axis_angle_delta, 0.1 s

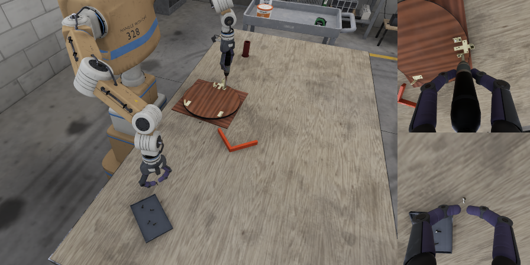R 431 -527 18, 1 1 -100, 59 81 1, 9, tips 0 -13 130, 0 12 130. L 482 138 151, 6 2 -100, 22 98 3, 24, tips 0 20 146, 0 -20 146. Base. Camera 763 -961 824, -25 65 -71, 93 37 1

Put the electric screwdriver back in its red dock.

right position: 0.0 0.0 0.0; thumb: 0.0 0.1 0.0; index: 0.0 0.0 0.0
left position: 0.0 0.0 0.1; rotation: 0.00 0.01 1.00 6.5; gripper: 0.9; thumb: 0.0 -2.5 -1.1; index: 0.0 3.5 -1.9
